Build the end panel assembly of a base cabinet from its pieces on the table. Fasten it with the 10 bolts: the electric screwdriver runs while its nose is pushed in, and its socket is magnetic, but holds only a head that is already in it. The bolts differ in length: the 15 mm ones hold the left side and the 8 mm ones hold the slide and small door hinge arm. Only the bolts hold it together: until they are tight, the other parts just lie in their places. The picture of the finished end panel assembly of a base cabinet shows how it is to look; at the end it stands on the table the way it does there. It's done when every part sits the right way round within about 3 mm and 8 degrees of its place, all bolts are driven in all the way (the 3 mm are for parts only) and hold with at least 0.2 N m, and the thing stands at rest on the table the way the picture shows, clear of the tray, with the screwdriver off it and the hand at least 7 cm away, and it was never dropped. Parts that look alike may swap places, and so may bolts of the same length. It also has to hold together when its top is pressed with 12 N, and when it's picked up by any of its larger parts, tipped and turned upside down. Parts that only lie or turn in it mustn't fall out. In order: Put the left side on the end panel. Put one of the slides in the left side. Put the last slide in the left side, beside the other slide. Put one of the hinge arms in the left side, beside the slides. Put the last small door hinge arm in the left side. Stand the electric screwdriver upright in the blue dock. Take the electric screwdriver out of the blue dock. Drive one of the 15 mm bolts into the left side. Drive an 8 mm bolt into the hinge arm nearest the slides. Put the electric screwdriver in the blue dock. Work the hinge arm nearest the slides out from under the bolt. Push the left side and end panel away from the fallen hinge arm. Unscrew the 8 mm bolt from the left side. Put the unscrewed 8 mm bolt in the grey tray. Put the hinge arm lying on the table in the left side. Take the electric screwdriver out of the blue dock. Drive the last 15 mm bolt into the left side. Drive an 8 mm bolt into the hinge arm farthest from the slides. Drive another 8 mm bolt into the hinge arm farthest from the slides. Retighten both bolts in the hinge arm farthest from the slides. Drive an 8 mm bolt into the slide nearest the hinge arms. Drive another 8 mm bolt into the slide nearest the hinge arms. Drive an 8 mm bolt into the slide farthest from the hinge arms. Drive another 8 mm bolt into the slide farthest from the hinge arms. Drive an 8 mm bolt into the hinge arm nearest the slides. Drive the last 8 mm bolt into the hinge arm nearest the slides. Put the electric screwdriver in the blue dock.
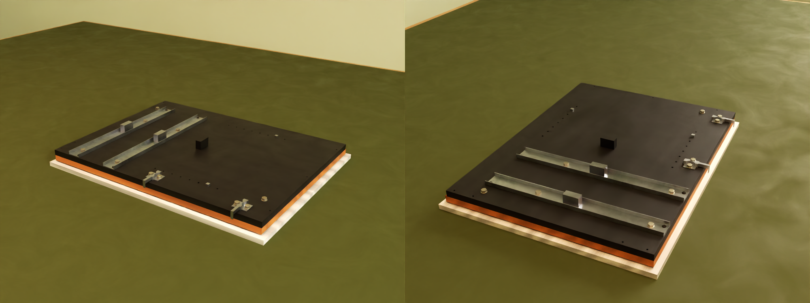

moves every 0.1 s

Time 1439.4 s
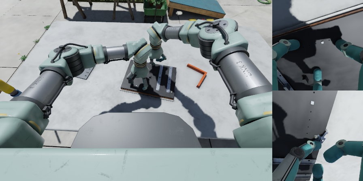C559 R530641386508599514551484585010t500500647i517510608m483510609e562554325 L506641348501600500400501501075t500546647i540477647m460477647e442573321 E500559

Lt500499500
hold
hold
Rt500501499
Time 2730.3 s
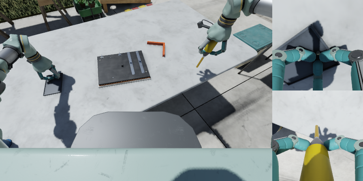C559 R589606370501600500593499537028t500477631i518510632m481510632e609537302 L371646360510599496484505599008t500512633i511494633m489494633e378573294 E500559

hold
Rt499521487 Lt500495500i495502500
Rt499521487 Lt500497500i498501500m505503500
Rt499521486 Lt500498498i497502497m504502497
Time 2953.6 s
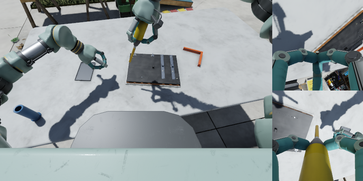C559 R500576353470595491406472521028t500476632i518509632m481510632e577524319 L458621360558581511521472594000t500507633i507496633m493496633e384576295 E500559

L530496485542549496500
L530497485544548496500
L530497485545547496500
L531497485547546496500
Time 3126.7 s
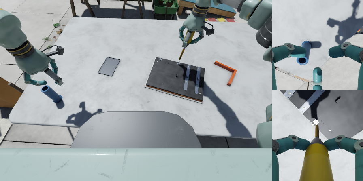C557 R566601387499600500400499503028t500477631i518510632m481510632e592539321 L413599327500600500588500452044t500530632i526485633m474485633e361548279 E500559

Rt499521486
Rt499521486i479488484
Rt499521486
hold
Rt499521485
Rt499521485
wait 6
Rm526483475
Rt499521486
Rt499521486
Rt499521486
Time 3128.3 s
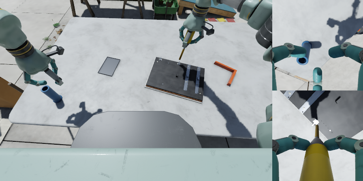C557 R566601387499600500400499503028t500477631i518510632m481510632e592539321 L413599327500600500588500452044t500530632i526485633m474485633e361548279 E500559

Rt499521486m526482475
Rt499521486
Rt499521486
Rt499521485
Rt499521485
hold
Rt499521486
Rt499521486
Rt499521486
hold
hold
hold
hold
hold
Rt499521485
Rt499521485
Rt499521486
Rt499521486
Rt499521486
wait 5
Rt499521485
Rt499521485
Rt499521486
Rt499521486
Rt499521486
hold
hold
Rt499521485
Rt499521485
Rt499521486
Rt499521486
Rt499521486
hold
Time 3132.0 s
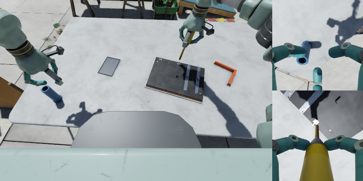C557 R566601387499600500400499503028t500477631i518510632m481510632e592539321 L413599327500600500588500452044t500530632i526485633m474485633e361548279 E500559

Rt499521485
Rt499521485
Rt499521486
Rt499521486
Rt499521486
Rt499521485
Rt499521485
Rt499521486
Rt499521486
Rt499521486
Rt499521485
Rt499521485
Rt499521486
Rt499521486
Rt499521486
Rt499521485
Rt499521485
Rt499521486
Rt499521486
Rt499521486
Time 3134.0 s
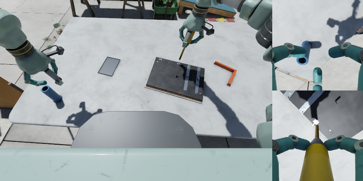C557 R566601387499600500400499503028t500477631i518510632m481510632e592539321 L413599327500600500588500452044t500530632i526485633m474485633e361548279 E500559

Rt499521485
Rt499521485
Rt499521486
Rt499521486m526483475
Rt499521486
Rt499521486
Rt499521486
Rt499521486
hold
hold
Rt499521485
Rt499521485
Rt499521486
Rt499521486
Rt499521486
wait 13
Rt499521485
Rt499521485
Rt499521486
Rt499521486
Rt499521486
hold
Rt499521485
Rt499521485
hold
Rt499521486
Rt499521486
Rt499521486
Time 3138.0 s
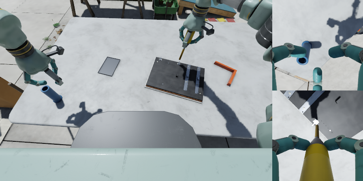C557 R566601387499600500400499503028t500477631i519510632m481510632e592539321 L413599327500600500588500452044t500530632i526485633m474485633e361548279 E500559

Rt499521485
Rt499521485
hold
Rt499521486
Rt499521486
Rt499521486
Rt499521485
Rt499521485
hold
Rt499521486
Rt499521486m526482475
hold
Rt499521485
Rt499521485
Rt499521486
Rt499521486
Rt499521486
Rt499521485
Rt499521485
Rt499521486
Rt499521486
Rt499521486
Rt499521485
Rt499521485
Rt499521486
Rt499521486
Rt499521486
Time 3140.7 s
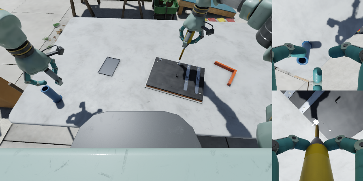C557 R566601387499600500400499503028t500477631i518510632m481510632e592539321 L413599327500600500588500452044t500530632i526485633m474485633e361548279 E500559

Rt499521485
Rt499521485
Rt499521486
Rt499521486
Rt499521486
Rt499521485
Rt499521485
Rt499521486
Rt499521486
Rt499521486
Rt499521486
Rt499521486
Rt499521486
Rt499521486
Rt499521486
Rt499521486
Rt499521486
Rt499521486
Rt499521486
Rt499521486
Rt499521486
Rt499521486
Rt499521486
Rt499521486
Rt499521486
Rt499521486
Rt499521486
Rt499521486
Rt499521486
Rt499521486
Rt499521486
Rt499521486
Rt499521486
Rt499521486
Rt499521486
Rt499521486
Rt499521486
Rt499521486
Rt499521486
Rt499521486
Rt499521486
Rt499521486
Rt499521486
Rt499521486
Rt499521486
Rt499521486
Rt499521486
Rt499521486
Rt499521486
Rt499521486
Rt499521486
Rt499521486
Rt499521486
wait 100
B500502500
B499507500
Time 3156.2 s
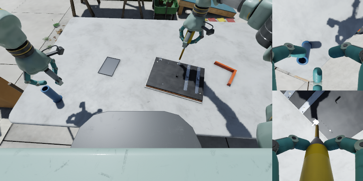C557 R566601387499600500400499503028t500477631i518510632m481510632e592539321 L413599327500600500588500452044t500530632i526485633m474485633e361548279 E500559

B497515500
R498496498500500500500 B496523500
B494531500
Rt499521485 B493539500
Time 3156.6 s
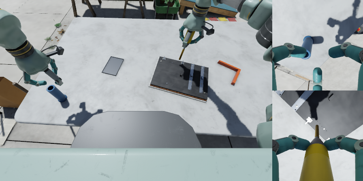C559 R567601385499600500400499503028t500477631i518510632m481510632e590540318 L414599324500600500588500452044t500530632i526485633m474485633e360549275 E500559

R498497498 B492546500
B491551500
B490556500
B489561500
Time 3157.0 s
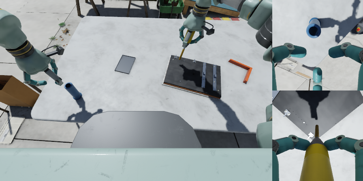C560 R564603383499600500400499504028t500477631i518510632m481510632e589542316 L410601324500600500587500451044t500530632i526485633m474485633e358551277 E500559

Rt499521486 B488566500
Rt499521486 B488569500
B488571500
B487571501
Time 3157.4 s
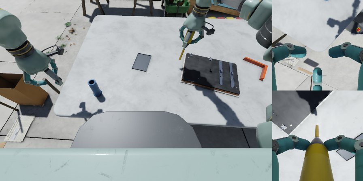C559 R562600383499600500400499502028t500477631i518510632m481510632e588539317 L409598320500600500588500453044t500530632i526485633m474485633e358548272 E500559

B487571501
B487570500
B488569500
B488566500
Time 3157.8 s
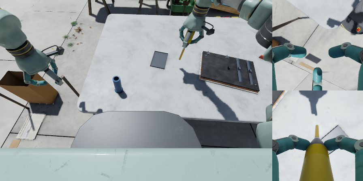C559 R567601381499600500400499504028t500477631i518510632m481510632e590540314 L414599321500600500588500452044t500530632i526485633m474485633e359549273 E500559

Rt499521485 B489562500
B490557500
B491551500
B492545500
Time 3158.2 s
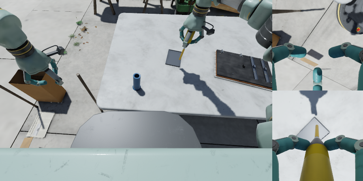C558 R567601384499600500400499503028t500477631i518510632m481510632e593540318 L414600323501600500588500452044t500530632i526485633m474485633e363549276 E500559

B493539500
Rt499521486 B495532500
Rt499521486 B496524500
B497515500
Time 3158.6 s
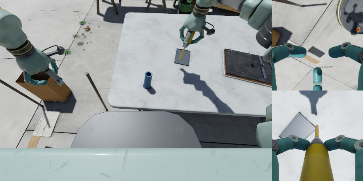C558 R566603386499600500400499502028t500477631i518510632m481510632e594542320 L414601323501600500589500454044t500530632i526485633m474485633e365550275 E500559

B498507500
hold
hold
hold
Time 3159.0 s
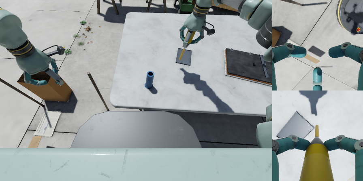C559 R566602384499600500400499503028t500477631i518510632m481510632e592540318 L414599323500600500588500452044t500530632i526485633m474485633e362549276 E500559

Rt499521485
Rt499521485
hold
hold
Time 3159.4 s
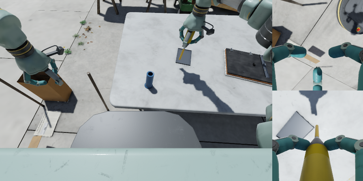C559 R565601384499600500400499503028t500477631i518510632m481510632e592540318 L413600323500600500588500453044t500530632i526485633m474485633e362549275 E500559

Rt499521486
Rt499521486
hold
Rt499521485i479487484
Rt499521485
Rt499521485
Rt499521485m526482474
Rt499521485
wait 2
Ri479488484
hold
Rt499521486
Rt499521486
Rt499521485
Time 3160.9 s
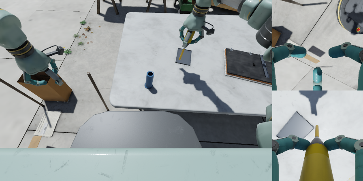C559 R566602384499600500400499503028t500477631i519510632m481510632e592540318 L413600323500600500588500452044t500530632i526485633m474485633e362549275 E500559

Rt499521485
Rt499521485
Rt499521486
Rt499521486
Rt499521485
Rt499521485
Rt499521485
Rt499521486
Rt499521486
Rt499521485
Rt499521485
Rt499521485
Rt499521486
R501495498t499521486m526482475
R501491498t499521485
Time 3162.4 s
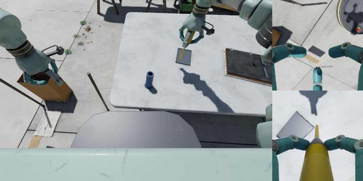C559 R566602384499600500400499503028t500477631i519510632m481510632e592540318 L413600323500600500588500453044t500530632i526485633m474485633e362549275 E500559

R498485496500499500500t499521485
R495479494500497500500t499521485m526482474
R488473489500495500500t499521485
R482470484500492500500t499521485
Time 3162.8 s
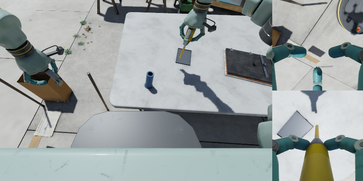C559 R564597383499600500400499501028t500477631i519510632m481510632e592537318 L413600323500600500588500453044t500530632i526485633m474485633e362549275 E500559

R473468477500488500500t499521486
R466468471500484500500t499521485
R458470464500481500500t499521485
R453474459500478500500t499521485
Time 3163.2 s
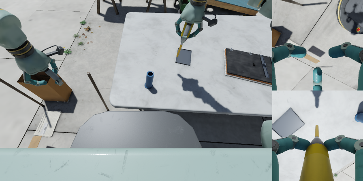C559 R555588376499600500401499487028t500477631i519510632m481510632e593531316 L413600323500600500588500453044t500530632i526485633m474485633e362549275 E500559

R449477456500477500500t499521485
R447480455500476500500t499521485
R447482456500476500500t499521485
R448485458500476501500t499521485
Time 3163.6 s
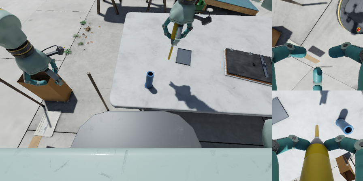C559 R539582364500600500407500463028t500477631i519510632m481510632e592527316 L413600323500600500588500453044t500530632i526485633m474485633e362549275 E500559

R451488460500477501500t499521485
R453493462500478501500t499521485
R459497467500481500500t499521485
R465501472499484500500t499521485
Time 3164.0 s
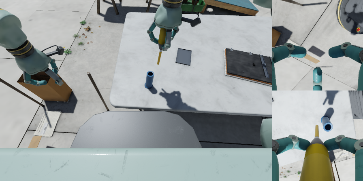C559 R524580353499600500418499442028t500477631i519510632m481510632e586525318 L413600323500600500588500453044t500530632i526485633m474485633e362549275 E500559

R475503478499488500500t499521485
R483503484499491501500t499521485
R491502489
hold
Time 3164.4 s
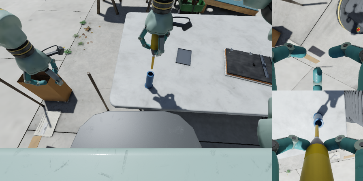C559 R518581347499600499425499434028t500477631i519510632m481510632e583525319 L413600323500600500588500453044t500530632i526485633m474485633e362549275 E500559

hold
hold
R500498499
hold
hold
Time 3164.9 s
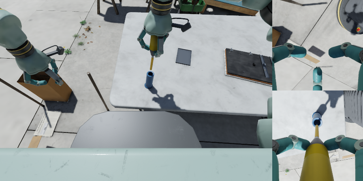C559 R517582347499600499426498433028t500477631i519510632m481510632e582526319 L413600323500600500588500452044t500530632i526485633m474485633e362549275 E500559

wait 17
Ri479489484
hold
Rt499521486
Rt499521486m526482475
Rt499521486
Rt499521486
Rt499521486
Rt499521486
Rt499521486
Rt499521486
Rt499521486
Rt499521486
Rt499521486
Rt499521486
R501498498t499521486
R501500498t499521486
R501504497t499521486
R502511497500500499500t499521486
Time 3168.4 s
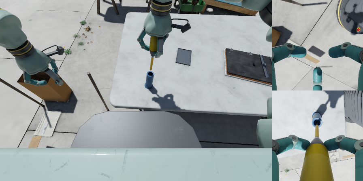C559 R517582347499600499426498433028t500477631i519510632m481510632e583526320 L413600323500600500588500453044t500530632i526485633m474485633e362549275 E500559

R502518498t499521486
R502527498t499521486
R501534498t499521486
R501541498t499521486
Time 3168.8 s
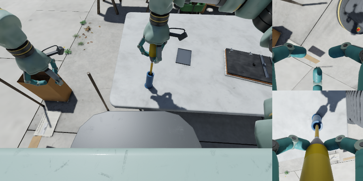C559 R517591346500600499426499433028t500477631i518510632m481510632e583530321 L413600323500600500588500453044t500530632i526485633m474485633e362549275 E500559

R501545498t499521486
R501545498t499521486
R500543498t499521486
R500535499t499521486
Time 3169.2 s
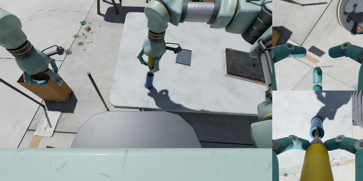C559 R517605346500600499426499433028t500477631i518510632m481510632e583540322 L413600323500600500588500452044t500530632i526485633m474485633e362549275 E500559

R500526498t499521486
R501515499t499521486
Rt499521486
Rt499521486
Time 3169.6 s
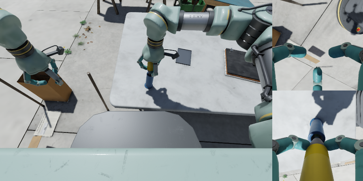C559 R517611346500600499426499433028t500477631i518510632m481510632e583544322 L413600323500600500588500452044t500530632i526485633m474485633e362549275 E500559

Rt499521486
Rt499521486
Rt499521486
Rt499521486
Rt499521486
Rt499521486
Rt499521486
Rt499521486
Rt499521486
Rt499521486
Rt499521486
R501499498t499521486
R501500498t499521486
R501502498t499521486
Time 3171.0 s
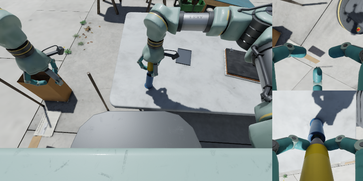C559 R517611346500600499426499433028t500477631i518510632m481510632e583545322 L413600323500600500588500453044t500530632i526485633m474485633e362549275 E500559

R501503499t499521486
R501503499t499521486
R501503499t499521486
R501504499t499521486
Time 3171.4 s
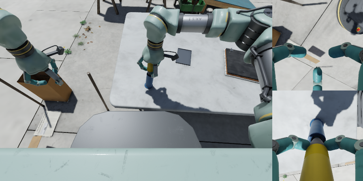C559 R517613346500600499426499433028t500477631i518510632m481510632e583546322 L413600323500600500588500453044t500530632i526485633m474485633e362549275 E500559

R501504499t499521486
R501504499t499521486
R501504499t499521486
R501504499m526482474
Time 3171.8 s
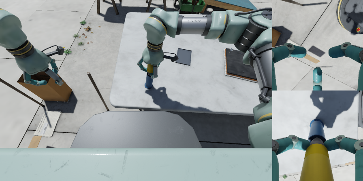C559 R517615346500600499426499433028t500477631i519510632m481510632e583547322 L413600323500600500588500452044t500530632i526485633m474485633e362549275 E500559

R500504499
R500504499t499521486
R501498499t499520486m526482475
R500498499t499520487
Rt499520487m525482476
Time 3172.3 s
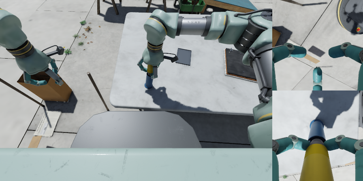C559 R517615346500600499426499433028t500477631i519510631m481510632e583547323 L413600323500600500588500453044t500530632i526485633m474485633e362549276 E500559

hold
Rt499520486m526482475
R500498499t499520486
Rt499520486
Rt499520486m525482475
Rt499520486
Rt499520486
Rt499520486
R500499499t500514492i485492491m518487486
Rt500503498i496498498m505496497
Rt500499500i501500500m500500501
Rt500498500i501501500m499501500
Rt500497500i502502500m498501500
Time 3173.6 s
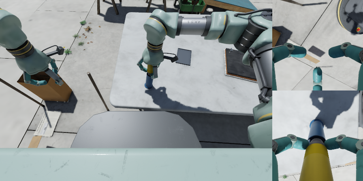C559 R517615346500600499426499433032t500474632i521510632m480511633e583547323 L413600323500600500588500453044t500530632i526485633m474485633e362549276 E500559

Rt500496500i504503500m495503499
Rt500490504i513509507m486508506
Rt500487510i514509510m486508510
Rt500491509i510507509m490506509
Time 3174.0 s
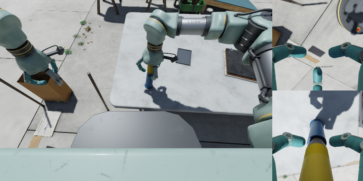C559 R517615346500600499426499433054t500465636i530517638m469517638e583547322 L413600323500600500588500453044t500530632i526485633m474485633e362549275 E500559

hold
Rt500499502
Rt500499501
Rt500500499
